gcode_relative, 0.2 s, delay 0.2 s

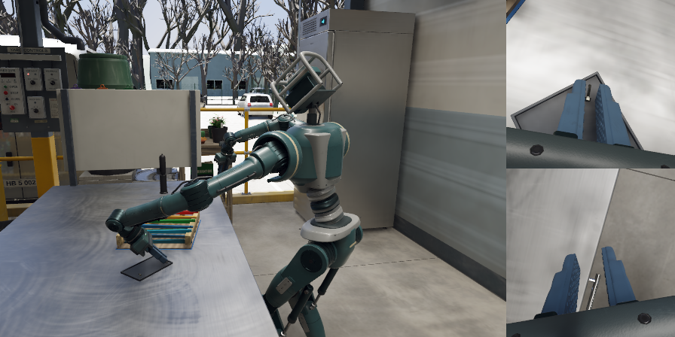R 637 -156 917, 36 -10 -93, -22 -97 1, 24. L 313 514 784, -39 -54 -74, -81 58 1, 12. Base. Camera -654 1276 1387, 59 -78 -22, -80 -60 1

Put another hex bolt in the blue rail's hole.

T2 G91 G1 X0.4 Y-0.1 Z-0.6
